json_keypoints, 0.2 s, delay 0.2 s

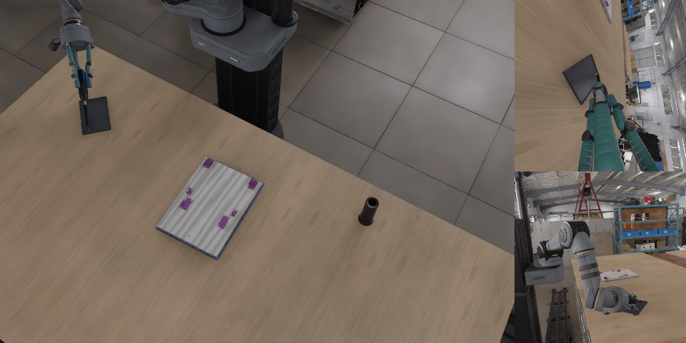R 456 -320 74, 66 62 -42, -2 58 82, 30. Base. Camera 1206 814 1475, -46 -27 -84, -52 85 2
{"arm": {"points": [376.4, -394.7, 124.3, 456.2, -334.5, 53.2, 455.1, -305.6, 94.3]}, "base": [0.0, 0.0, 0.000]}

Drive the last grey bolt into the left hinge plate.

{"arm": {"points": [373.5, -393.1, 117.7, 454.3, -326.8, 56.9, 453.6, -310.0, 81.5]}, "base": [0.0, 0.2, 0.000]}
